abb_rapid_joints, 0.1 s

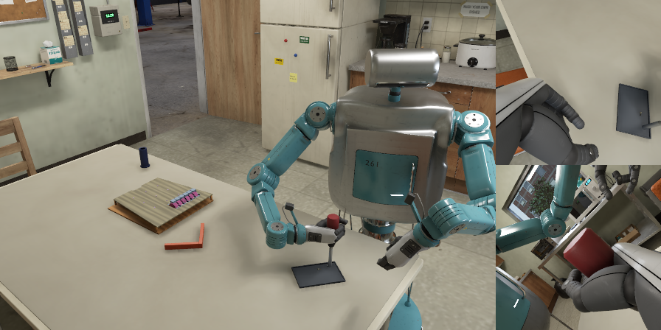R joints 35 39 -45 87 134 -82 -6, 328 -104 141, -87 49 -1, 49 87 -5, 0, tips 34 65 102, 20 39 66, 6 39 65. L joints 65 13 -37 75 70 -99 34, 510 35 178, -66 -34 -68, -74 44 50, 14, tips 15 -26 124, 15 -68 125, 7 -44 74. Torso joints 268. Base. Camera 1505 21 899, -85 -32 -43, -34 94 -3
T_ROB_R: MoveAbsJ [34.8,39.0,-45.1,86.6,134.3,-82.4,-5.8], vmax, fine, tool0;
T_ROB_R: g_MoveTo 0.0;
T_ROB_R: Set_thumb [34.5,64.8,102.1];
T_ROB_R: Set_index [20.2,39.1,66.0];
T_ROB_R: Set_middle [5.8,38.9,65.3];
T_ROB_L: MoveAbsJ [64.7,12.5,-36.6,75.1,69.9,-98.7,34.3], vmax, fine, tool0;
T_ROB_L: g_MoveTo 14.4;
T_ROB_L: Set_thumb [15.0,-26.2,124.3];
T_ROB_L: Set_index [15.1,-67.7,124.9];
T_ROB_L: Set_middle [6.5,-43.6,74.0];
Set_torso [267.8];
Set_base [0.0,0.0,0.0];

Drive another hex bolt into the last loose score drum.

T_ROB_R: MoveAbsJ [33.6,39.7,-44.4,87.9,134.4,-80.3,-5.7], vmax, fine, tool0;
T_ROB_R: Set_thumb [34.3,66.1,101.7];
T_ROB_R: Set_index [21.6,48.1,57.1];
T_ROB_R: Set_middle [6.0,46.9,57.2];
T_ROB_L: MoveAbsJ [64.6,12.5,-36.6,75.2,69.9,-98.7,34.4], vmax, fine, tool0;
T_ROB_L: g_MoveTo 14.2;
T_ROB_L: Set_thumb [15.2,-26.7,124.3];
T_ROB_L: Set_index [15.1,-67.6,124.9];
T_ROB_L: Set_middle [6.5,-43.6,74.1];
